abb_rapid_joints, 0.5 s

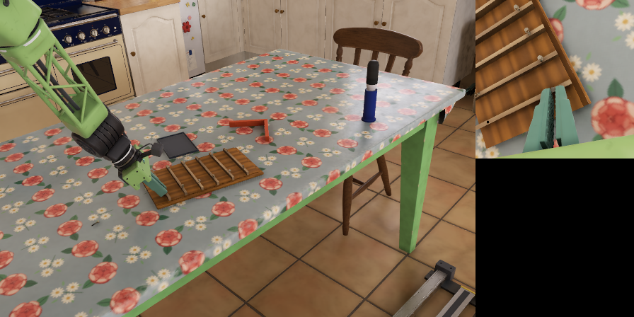R joints -12 53 98 -67 27 125, 973 98 18, 37 -35 -86, -77 -63 -7, 6. Torso joints 609. Base. Camera 250 -506 633, 77 40 -50, 43 -90 -7
MoveAbsJ [-12.5,53.2,97.8,-67.1,26.8,125.2], vmax, fine, tool0;
g_MoveTo 5.8;
Set_torso [609.0];
Set_base [0.0,0.0,0.0];

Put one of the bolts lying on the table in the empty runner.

MoveAbsJ [-12.5,53.2,97.8,-67.2,26.8,125.4], vmax, fine, tool0;
g_MoveTo 20.8;
